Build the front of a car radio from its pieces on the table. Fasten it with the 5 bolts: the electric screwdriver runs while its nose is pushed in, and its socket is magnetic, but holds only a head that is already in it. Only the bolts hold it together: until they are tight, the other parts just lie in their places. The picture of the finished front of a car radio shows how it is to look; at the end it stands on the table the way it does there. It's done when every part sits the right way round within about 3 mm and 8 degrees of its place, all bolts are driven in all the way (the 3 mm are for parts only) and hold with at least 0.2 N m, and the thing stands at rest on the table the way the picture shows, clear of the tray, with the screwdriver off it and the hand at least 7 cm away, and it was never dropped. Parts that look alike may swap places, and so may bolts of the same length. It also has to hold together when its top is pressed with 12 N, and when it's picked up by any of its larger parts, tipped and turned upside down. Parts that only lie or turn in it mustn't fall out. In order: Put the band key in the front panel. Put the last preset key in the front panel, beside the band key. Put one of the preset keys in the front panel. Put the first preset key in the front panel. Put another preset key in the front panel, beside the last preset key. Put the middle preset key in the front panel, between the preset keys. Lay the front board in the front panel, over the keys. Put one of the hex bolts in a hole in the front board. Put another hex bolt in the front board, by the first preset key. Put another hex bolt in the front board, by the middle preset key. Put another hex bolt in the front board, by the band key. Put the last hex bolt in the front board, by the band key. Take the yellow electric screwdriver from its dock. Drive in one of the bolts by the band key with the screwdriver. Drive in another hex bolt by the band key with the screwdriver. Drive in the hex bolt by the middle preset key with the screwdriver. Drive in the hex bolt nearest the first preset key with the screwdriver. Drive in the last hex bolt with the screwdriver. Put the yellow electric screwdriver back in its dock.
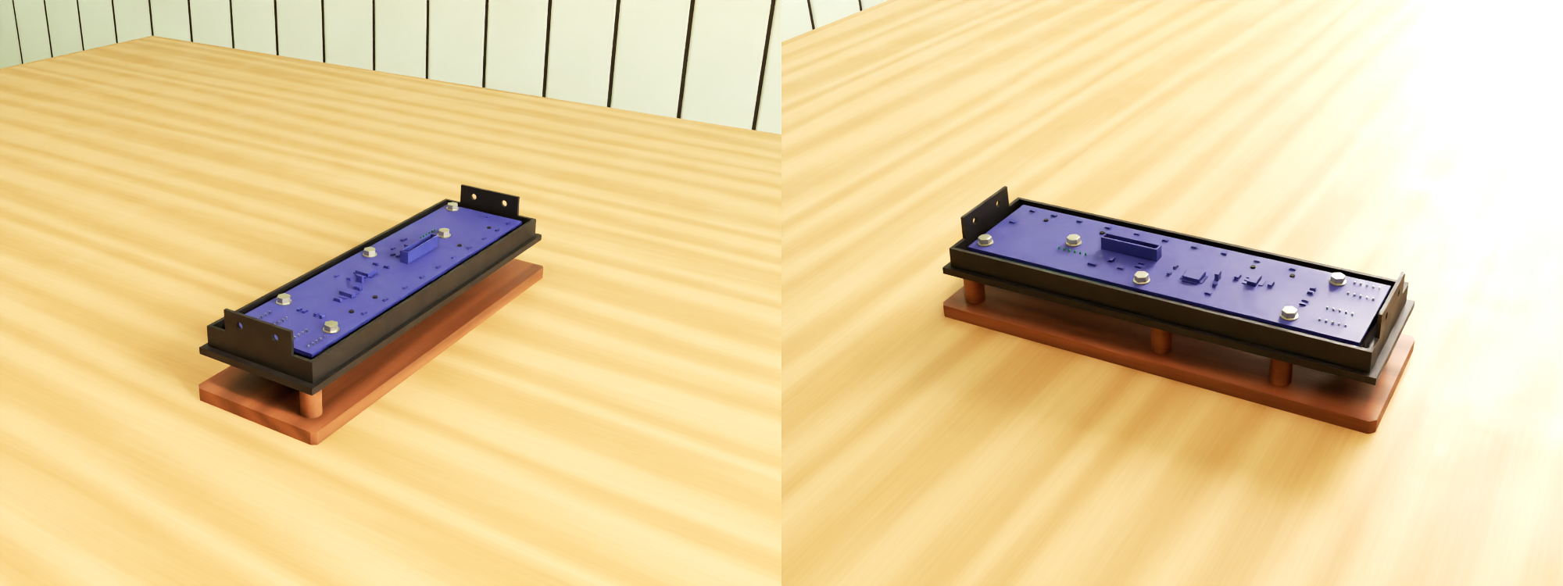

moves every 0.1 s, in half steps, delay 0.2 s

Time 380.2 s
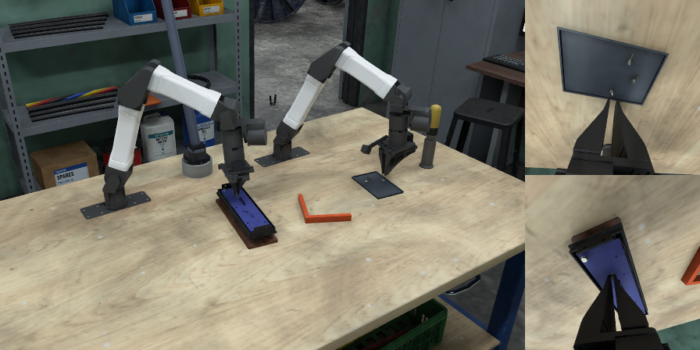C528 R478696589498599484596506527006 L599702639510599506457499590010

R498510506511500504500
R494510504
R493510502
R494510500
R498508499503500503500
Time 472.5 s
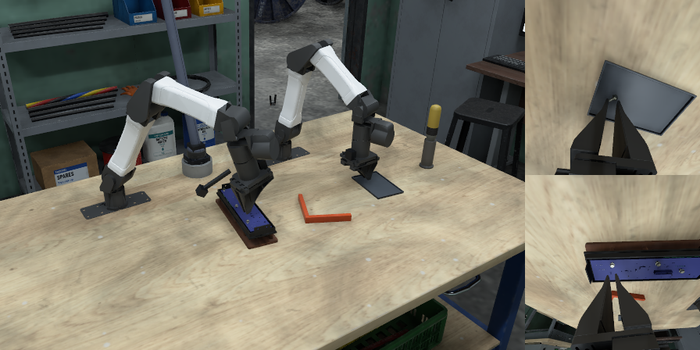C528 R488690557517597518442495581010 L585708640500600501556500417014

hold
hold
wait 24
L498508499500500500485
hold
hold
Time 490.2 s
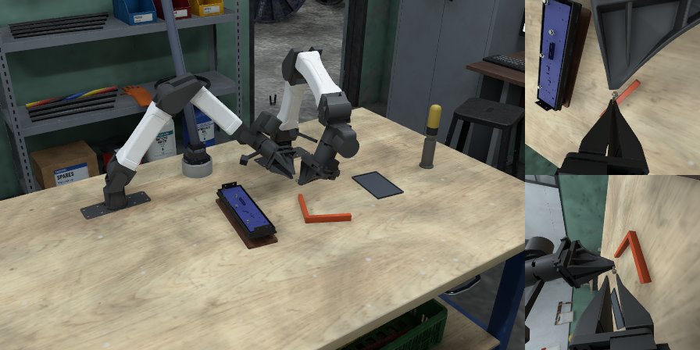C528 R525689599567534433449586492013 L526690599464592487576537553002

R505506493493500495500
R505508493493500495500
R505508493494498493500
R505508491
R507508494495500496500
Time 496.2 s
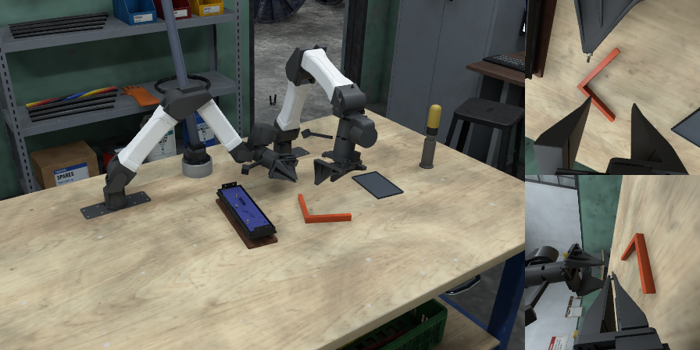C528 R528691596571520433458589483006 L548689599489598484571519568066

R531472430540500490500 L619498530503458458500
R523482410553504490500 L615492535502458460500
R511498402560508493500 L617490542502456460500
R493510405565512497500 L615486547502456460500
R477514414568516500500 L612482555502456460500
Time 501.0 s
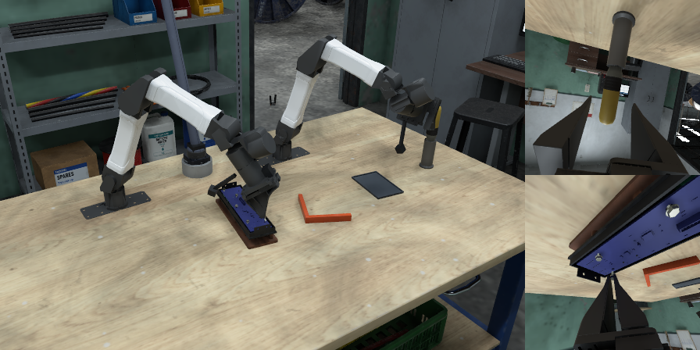C528 R499697558544589494510502599006 L631667658569537562433499575066

R494500498
R494500500499498502500
R494500498
R499504502500500506500
R505514504503500514500
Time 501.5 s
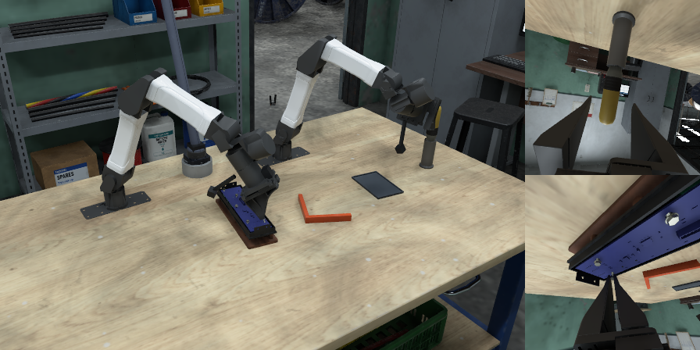C528 R498698558544590493509503600006 L631667658569537562433499575066

R503518499504502517500
R497514497503500516500
R491510495501500515500
R488512493500498517500
R489510500500498517500
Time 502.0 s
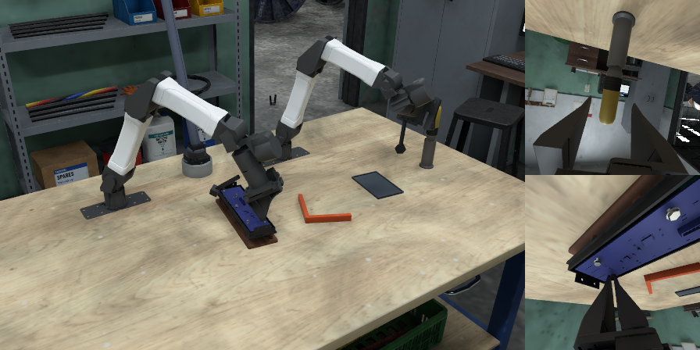C528 R499699558536593495509502600006 L631667658569537562433499575066

R492510505499498519500
R493508506500500522500
R496508511500500522500
R494508511502500518500
R490510509
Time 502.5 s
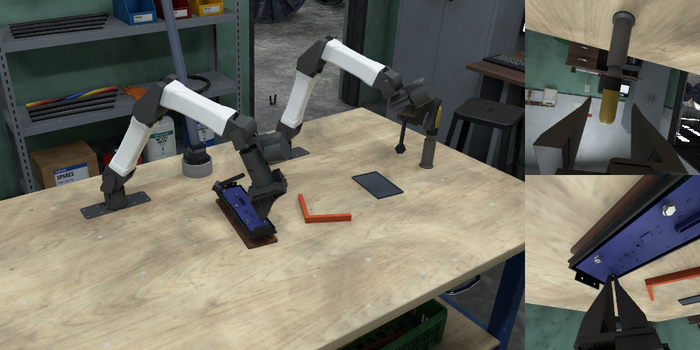C528 R499698558525597496508503600006 L631667658569537562433499575066

R490510505
R488510504
R492508505
R499506504
R499504504
R499504502501500503500
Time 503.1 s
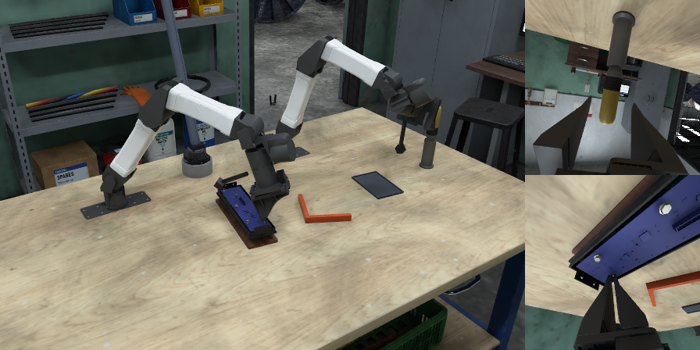C528 R499697558520598495508503600006 L631667658569537562433499575066

hold
hold
R497506501
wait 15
R497506501501500503514
R499504502501500503505
R501502503
R503496499501500498500
R504490501
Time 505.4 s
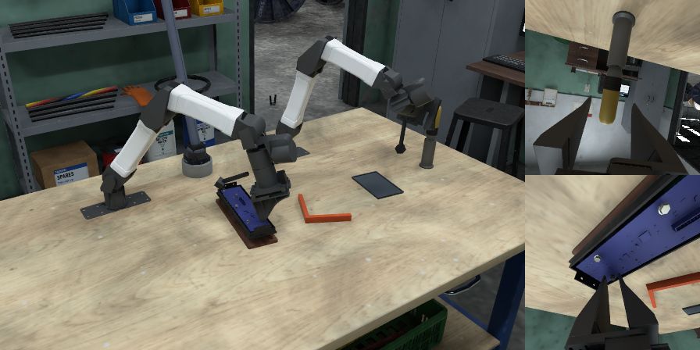C528 R499697558519598496508503600011 L631667658569537562433499575066

R504478500
R503464499
R502462501
R499470502
R500480500
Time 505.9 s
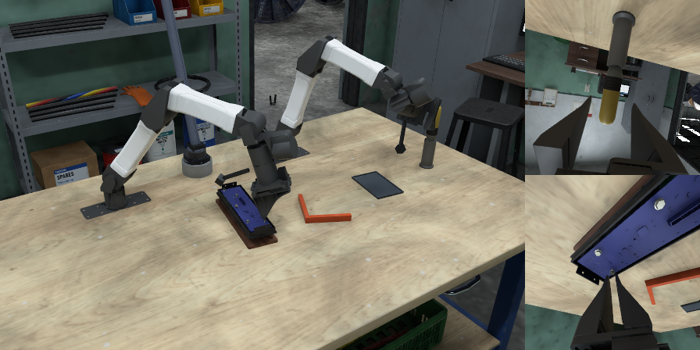C528 R499693558519598496508503600011 L631667658569537562433499575066

hold
hold
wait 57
L503496503
L508500507
L517504513
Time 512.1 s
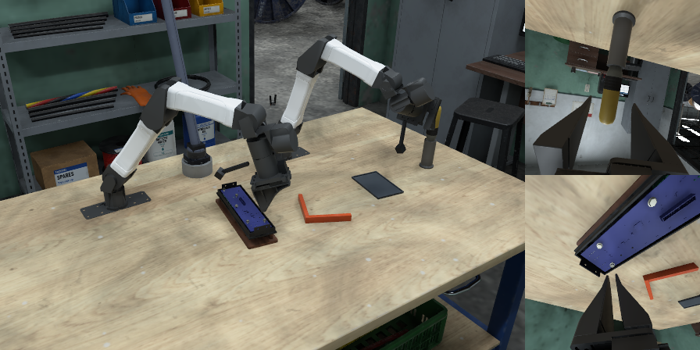C528 R499690558519598496507503600011 L631667659569537562433499575066

L528514523
L537524531
L542530537502500501500
L543530538
L537524533
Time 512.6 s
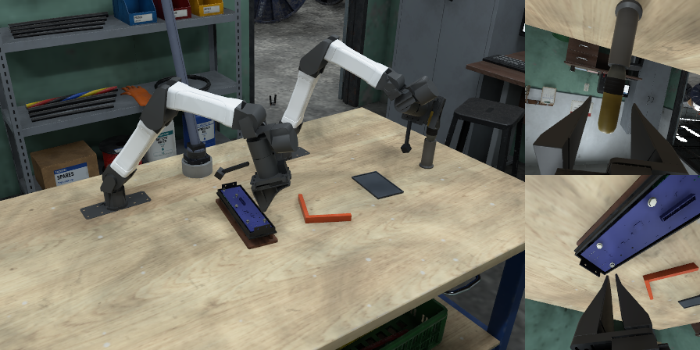C528 R499690558519598496508503600011 L637669663569536563433500574066

L529518524
L518514515
L512508509
L507504503
hold
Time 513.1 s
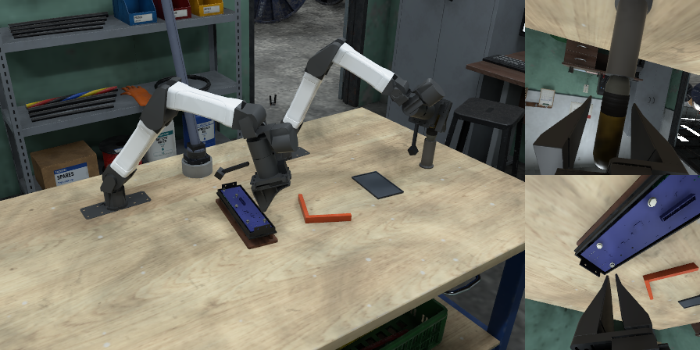C528 R499690558519598496507503600011 L644673670569536563433500574066

hold
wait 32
R502498501499498497489 L502502501500500500460
R502498501497490497500 L502502501500500500460
R499500502496480494500 L505496504500500500460
R502498507492464488500 L508474501498500495462
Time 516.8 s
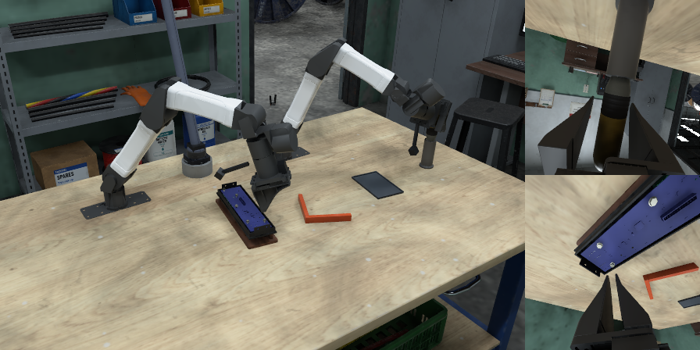C528 R499690558520598495506503600000 L644673670569535563433500574049

R498498512489452485500 L511444498498498489500
R496502516485444484500 L515404499496496482500
R491506518482440485500 L517372506496494477500
R486508520480440484500 L512358502
R481508523480440484500 L506356502
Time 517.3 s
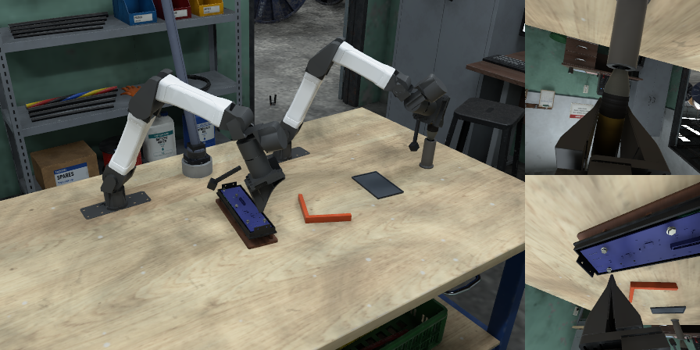C528 R499690560535594496467517593000 L645666670569536563433499574036

R477506526478442483500 L502362501495496479500
R476506529475442482500 L500374489495502479500
R471506532473442481500 L498398461493510480500
R468508533471444481500 L496424430492520482500
R468512535471446481500 L491442405492530482500
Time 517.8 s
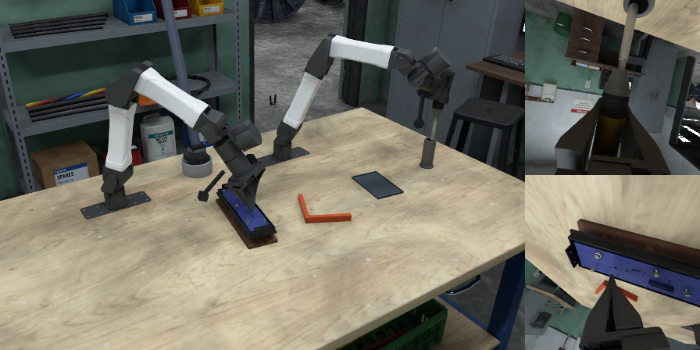C528 R495693565549587499434538565000 L644648667571535561435501576036

R466516534470450482500 L483450391490534481500
R470522529476460485500 L478452389488534481500
R479524522481472488500 L473450389488534481500
R489526513489484494500 L469450390488536481500
R498520506495492496500 L466450391486536480500
